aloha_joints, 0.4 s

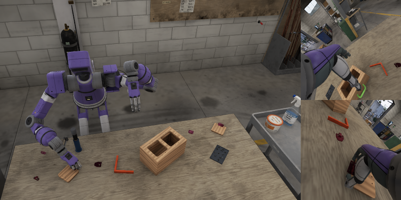R joints 55 41 -40 103 54 -58 -10, 504 -132 9, 2 2 -100, 68 73 2, 35, tips 15 12 111, 15 81 112, 6 43 74, -10 40 66. L joints 127 57 -43 106 80 -115 40, 463 281 480, 0 1 -100, -100 0 0, 96, tips 15 12 123, 21 -106 124, 4 -106 125, -13 -107 122. Torso joints 401. Base. Camera 1492 125 1386, -74 19 -64, 22 97 3
[2.211, 0.996, -0.748, 1.850, 1.399, -2.010, 0.700, 1.00, 0.015, 0.012, 0.123, 0.021, -0.106, 0.124, 0.004, -0.106, 0.125, -0.013, -0.107, 0.122, 0.958, 0.722, -0.705, 1.792, 0.939, -1.013, -0.166, 0.37, 0.015, 0.012, 0.111, 0.015, 0.081, 0.112, 0.006, 0.043, 0.074, -0.010, 0.040, 0.066, 0.401, 0.000, 0.000, 0.000]

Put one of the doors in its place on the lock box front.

[2.210, 0.996, -0.748, 1.850, 1.399, -2.009, 0.700, 1.00, 0.015, 0.012, 0.123, 0.021, -0.106, 0.124, 0.004, -0.106, 0.125, -0.013, -0.107, 0.122, 0.953, 0.719, -0.707, 1.784, 0.937, -1.003, -0.172, 0.35, 0.015, 0.015, 0.109, 0.015, 0.078, 0.110, 0.006, 0.044, 0.074, -0.010, 0.040, 0.066, 0.401, 0.000, 0.000, 0.000]
